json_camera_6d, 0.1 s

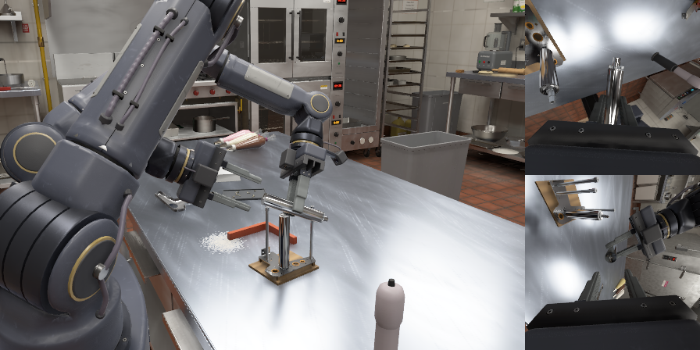R -25 33 856, 88 37 30, 38 -92 1, 44. L 63 66 913, -20 91 -35, 38 -26 -89, 24. Base. Camera 529, 0 -96 -30
{"right": {"position": [-0.025, 0.033, 0.856], "rotation": [-0.285, -0.106, 0.953, 0.381, -0.925, 0.011], "gripper": 0.044}, "left": {"position": [0.063, 0.066, 0.913], "rotation": [0.904, 0.312, 0.292, 0.377, -0.261, -0.889], "gripper": 0.024}, "base": [0.000, 0.000, 0.000]}

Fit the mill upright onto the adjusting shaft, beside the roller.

{"right": {"position": [-0.030, 0.032, 0.879], "rotation": [-0.309, -0.008, 0.951, 0.308, -0.947, 0.092], "gripper": 0.044}, "left": {"position": [0.063, 0.064, 0.913], "rotation": [0.904, 0.312, 0.291, 0.377, -0.262, -0.888], "gripper": 0.000}, "base": [0.000, 0.000, 0.000]}
